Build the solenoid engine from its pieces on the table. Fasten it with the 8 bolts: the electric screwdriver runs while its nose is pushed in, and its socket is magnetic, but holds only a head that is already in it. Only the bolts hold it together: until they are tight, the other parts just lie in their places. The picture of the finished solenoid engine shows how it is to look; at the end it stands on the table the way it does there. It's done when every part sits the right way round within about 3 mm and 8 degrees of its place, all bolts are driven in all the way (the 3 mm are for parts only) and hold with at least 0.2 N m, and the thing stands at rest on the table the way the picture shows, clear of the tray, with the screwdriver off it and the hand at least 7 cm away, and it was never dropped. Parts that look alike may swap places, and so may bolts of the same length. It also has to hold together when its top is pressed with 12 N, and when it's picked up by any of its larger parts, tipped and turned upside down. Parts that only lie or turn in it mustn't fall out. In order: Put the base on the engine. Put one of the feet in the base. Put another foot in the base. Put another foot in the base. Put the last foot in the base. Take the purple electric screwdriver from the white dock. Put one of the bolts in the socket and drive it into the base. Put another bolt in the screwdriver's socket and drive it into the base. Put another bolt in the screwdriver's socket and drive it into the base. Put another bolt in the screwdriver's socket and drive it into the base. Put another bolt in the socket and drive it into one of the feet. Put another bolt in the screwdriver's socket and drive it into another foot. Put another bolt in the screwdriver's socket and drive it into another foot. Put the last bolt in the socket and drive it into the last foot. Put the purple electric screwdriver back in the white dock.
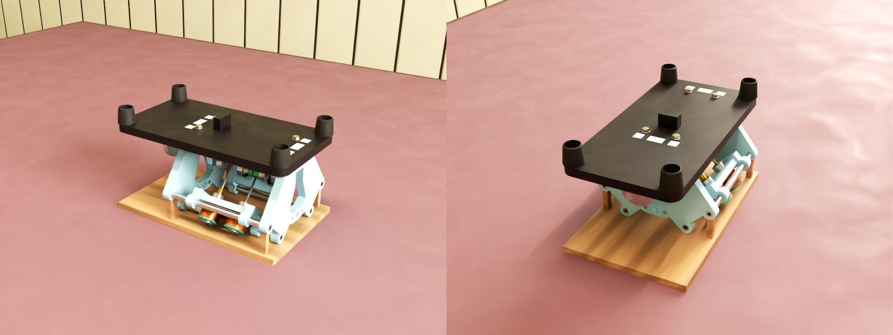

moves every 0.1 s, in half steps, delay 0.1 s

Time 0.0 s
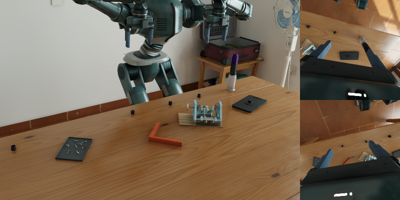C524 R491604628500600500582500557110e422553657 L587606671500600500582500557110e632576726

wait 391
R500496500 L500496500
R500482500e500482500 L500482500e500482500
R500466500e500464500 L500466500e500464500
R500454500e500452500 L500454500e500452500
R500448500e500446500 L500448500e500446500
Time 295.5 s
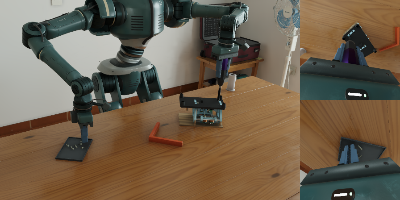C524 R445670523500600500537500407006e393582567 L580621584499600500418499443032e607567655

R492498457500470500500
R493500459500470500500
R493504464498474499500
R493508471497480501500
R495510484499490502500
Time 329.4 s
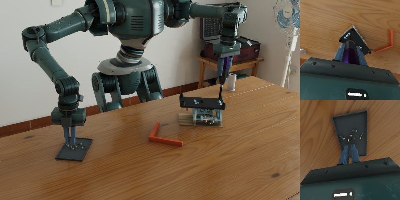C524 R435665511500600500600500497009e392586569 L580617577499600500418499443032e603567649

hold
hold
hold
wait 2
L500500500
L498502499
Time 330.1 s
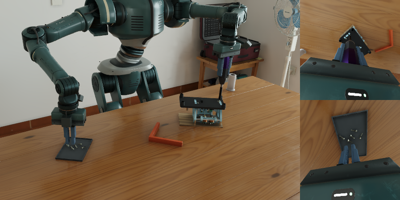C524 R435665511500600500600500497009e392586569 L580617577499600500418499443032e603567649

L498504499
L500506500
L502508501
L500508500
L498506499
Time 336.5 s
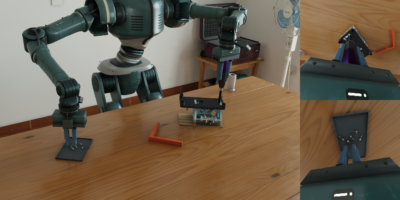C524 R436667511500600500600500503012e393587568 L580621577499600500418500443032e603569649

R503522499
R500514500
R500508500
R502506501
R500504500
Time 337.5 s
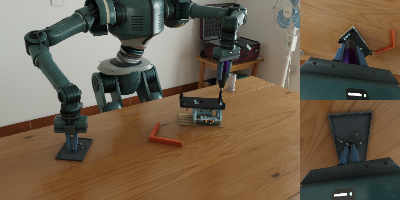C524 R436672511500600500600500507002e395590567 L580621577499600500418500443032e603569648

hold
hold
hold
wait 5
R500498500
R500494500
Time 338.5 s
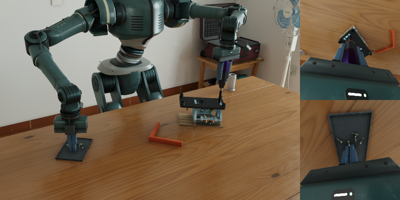C524 R436672511500600500600500507002e395590567 L580621577499600500418500443032e603569648

R498490499500504500500
R496490500500512500500
R494492499500520500500
R492494498500528500500
R490498497500532500500
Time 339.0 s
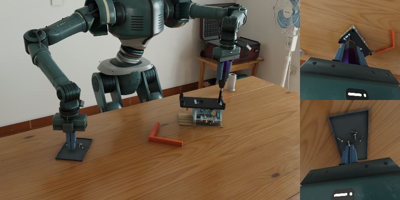C524 R435670511500600500600500492002e394589568 L580621577499600500418499443032e603569648

R490500497500534500500
R491502495500532500500
R493504496500526500500
R497508498500518500500
R498510499500510500500
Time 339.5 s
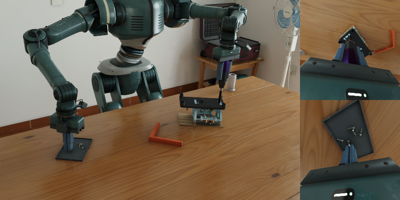C524 R433670510500600500595500467002e394589568 L580621577499600500418500443032e603569648

R500510500
R500508500
R500504500500500500514
R500502500500500500512
hold
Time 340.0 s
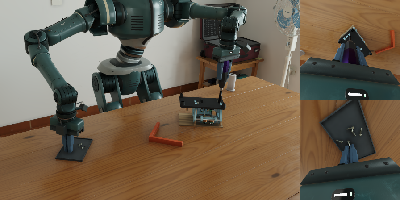C524 R433672510500600500594500465009e394590568 L580621577499600500418499443032e603569648

hold
R500498500
R500492500
R500480500500500500496
R502470501
R501468503
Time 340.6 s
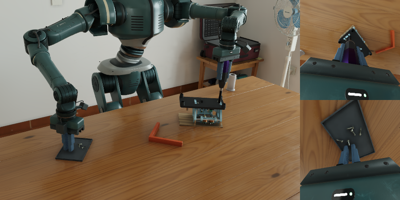C524 R433670510500600500594500465009e394589568 L580621577499600500418500443032e603569648

R501476503
R501486503
R502494501
hold
hold
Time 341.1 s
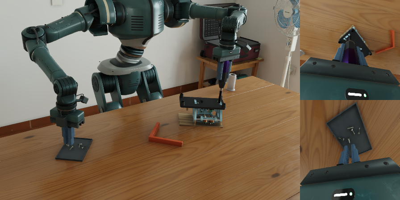C524 R433665511500600500594500465009e392586569 L580621577499600500418499443032e603569648

hold
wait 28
R501504503
R502512505
R502520508
R505526507500498500500
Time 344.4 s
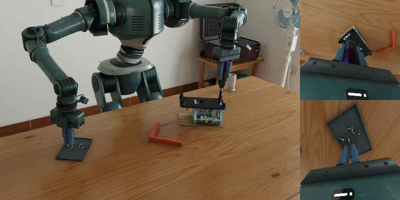C524 R434666511500600500594500465009e392587569 L580621577499600500418499443032e603569648

R504526505
R501520503
R499514502
R498508499
R498504499
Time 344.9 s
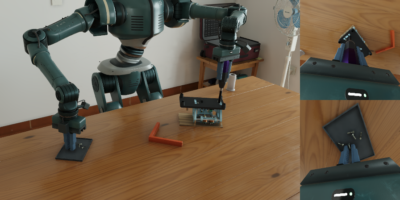C524 R434672512500600500594500465009e393589569 L580621577499600500418499443032e603569648

hold
R500502500500500500490
hold
hold
hold
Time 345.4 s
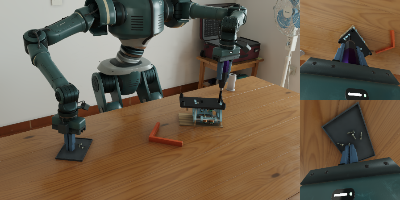C524 R434672512500600500594500465002e393589568 L580621577499600500418499443032e603569648

hold
hold
hold
hold
hold
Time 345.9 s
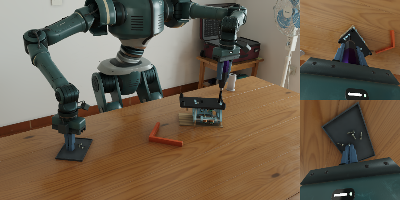C524 R434672512500600500594500465001e393589568 L580621577499600500418499443032e603569648

hold
hold
hold
hold
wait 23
L500502500
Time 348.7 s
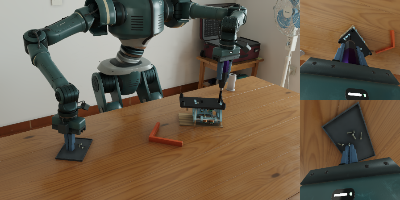C524 R434672512500600500594500465002e393589568 L580621577499600500418499443032e603569648

L500508500
L501512498
L501512498
hold
hold
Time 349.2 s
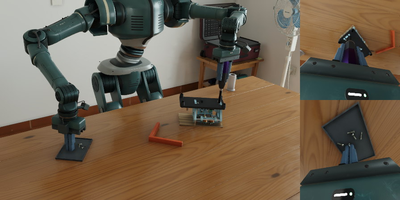C524 R434672512500600500594500466002e393589568 L580622577499600500418499443032e603569648

L500510500
hold
L501510498
L501510498
hold
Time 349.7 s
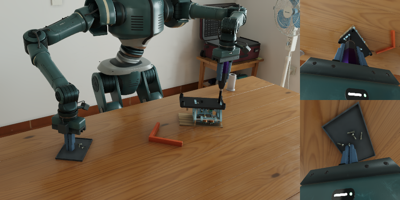C524 R434672512500600500594500466002e393589568 L580622577499600500418500443032e603569648

L501510498
hold
hold
Le502518501
R500498500 L501510498
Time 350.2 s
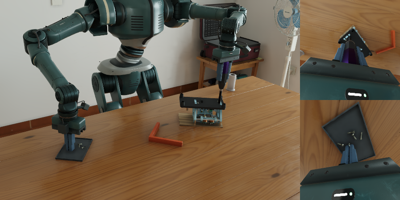C524 R434672512500600500594500466002e393589569 L580622577499600500418500443032e603570648

R500494500
R505482498501500498500 L501510498
R512470502504500497500
R525462512506502497500
R544462520511504492500
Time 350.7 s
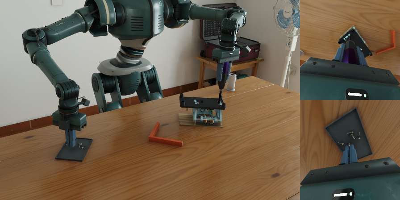C524 R437666514502600503594500465002e393588569 L580622577499600501418500443032e603571648

R565468527518504489500 L501512498
R580478533524504486500
R591484535525504484500
R594484537525506484500e539518479
R597484540527506485500 L501512498
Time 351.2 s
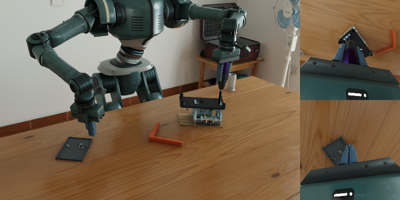C524 R456660522514597520592495461002e398591565 L580623577499600501418500443032e603571648

R597482543527506485500
R598480546527506485500
R598478546527506485500
R597480543527504485500
R595482539527504485500
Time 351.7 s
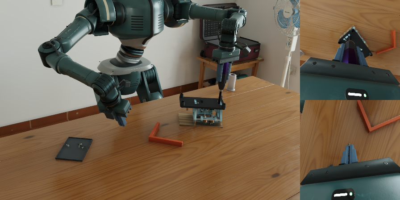C524 R483654534528586543589494454002e410597560 L580623577499600501418500443032e603571648

R593482538527506485500
R593478538527506485500
R592476540526504487500 L501512498
R590478544526504487500
R590480544527504488500
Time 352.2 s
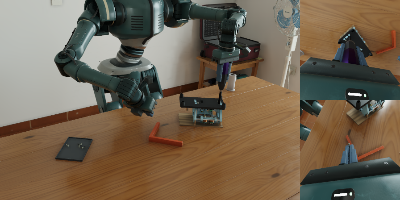C524 R512648546542566563586494449002e429606557 L580623577499600501418500443032e603571648

R592480540528504486500
R591476537526504487500
R590476539527504488500
R584478538527504488500
R577486534522502489500
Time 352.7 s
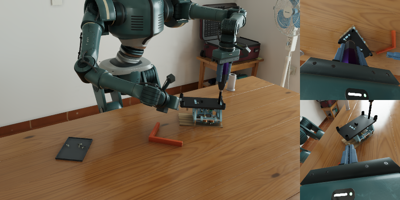C524 R537641558551541576583498445002e448612559 L580623577499600501418500443032e603571648

R568500531517502491500
R556512531513502493500 L501512498
R541520532
R532522536503500499500
R528520536
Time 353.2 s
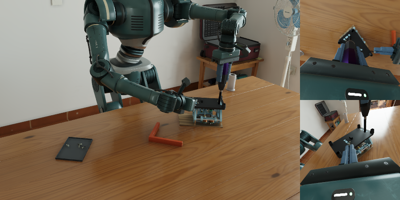C524 R551644567553531579583500444002e459616564 L580623577499600501418500443032e603571648

R524518532
R517516523
R508516514 L501512498
R506514506
R503512502
